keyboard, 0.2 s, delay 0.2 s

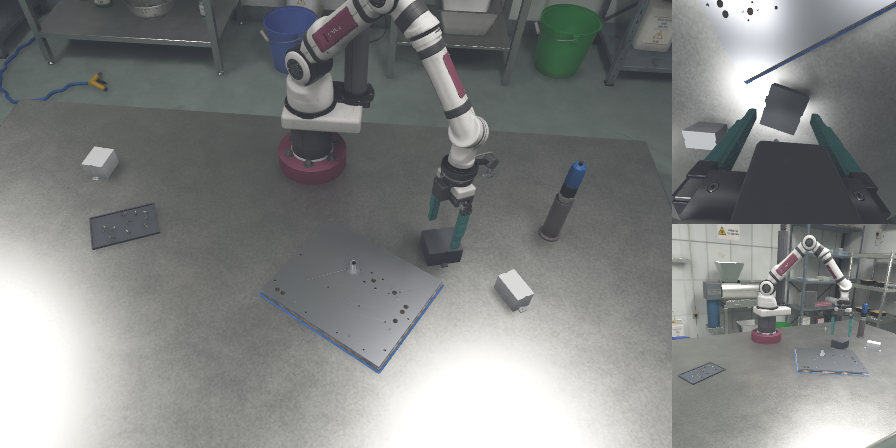R 227 888 756, -5 99 -10, -39 7 92, 80. Camera 965, 0 76 65, 100 0 0

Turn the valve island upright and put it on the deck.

> f6 s1 i1 e4 l1
